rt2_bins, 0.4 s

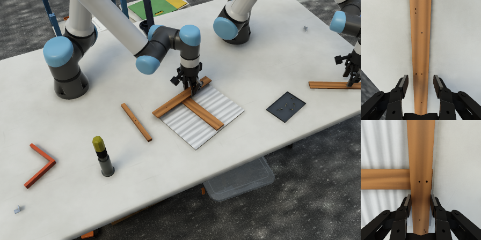R 332 27 45, 0 0 -100, -95 -30 0, 38. L 578 666 51, -1 -1 -100, -89 46 0, 52. Camera 1210 -422 1073, -56 26 -78, 43 90 -1

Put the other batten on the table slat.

0 128 128 128 128 128 128 171 128 129 122 128 128 128 100
